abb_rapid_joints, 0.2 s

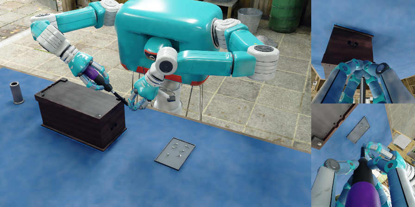R joints 88 43 -60 78 127 -72 -39, 502 -22 270, -19 71 -67, 7 69 72, 22, tips 0 -18 122, 18 0 122, 0 17 123, -18 0 122. L joints 88 56 -71 107 -81 59 130, 476 75 190, 14 -50 -85, 51 78 -37, 0, tips 0 6 124, 6 0 124, 0 -5 123, -5 0 123. Torso joints 359. Base. Camera 1286 546 837, -75 -36 -56, -43 90 0
T_ROB_R: MoveAbsJ [87.9,42.5,-59.8,77.5,127.1,-72.4,-39.5], vmax, fine, tool0;
T_ROB_R: g_MoveTo 22.0;
T_ROB_R: Set_thumb [0.0,-18.0,122.0];
T_ROB_R: Set_index [17.9,0.0,122.4];
T_ROB_R: Set_middle [0.0,17.4,122.6];
T_ROB_R: Set_ring [-17.7,0.0,122.4];
T_ROB_L: MoveAbsJ [87.9,55.7,-70.8,107.0,-81.1,59.2,130.5], vmax, fine, tool0;
T_ROB_L: g_MoveTo 0.0;
T_ROB_L: Set_thumb [0.0,5.7,124.1];
T_ROB_L: Set_index [6.3,0.0,123.8];
T_ROB_L: Set_middle [0.0,-4.8,123.0];
T_ROB_L: Set_ring [-5.0,0.0,123.2];
Set_torso [359.2];
Set_base [0.0,0.0,0.0];

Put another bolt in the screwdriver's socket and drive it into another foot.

T_ROB_R: MoveAbsJ [88.4,42.8,-60.6,77.9,127.8,-71.5,-33.8], vmax, fine, tool0;
T_ROB_R: g_MoveTo 7.5;
T_ROB_R: Set_thumb [0.0,5.5,107.3];
T_ROB_R: Set_index [-15.1,-3.0,98.4];
T_ROB_R: Set_middle [1.0,-16.4,97.7];
T_ROB_R: Set_ring [16.3,-3.0,97.5];
T_ROB_L: MoveAbsJ [88.0,55.8,-70.7,107.1,-81.0,59.2,130.5], vmax, fine, tool0;
T_ROB_L: Set_thumb [0.0,-11.7,113.3];
T_ROB_L: Set_index [-17.5,0.0,107.5];
T_ROB_L: Set_middle [0.0,16.4,108.1];
T_ROB_L: Set_ring [17.1,0.0,107.4];
Set_base [0.1,0.0,0.0];
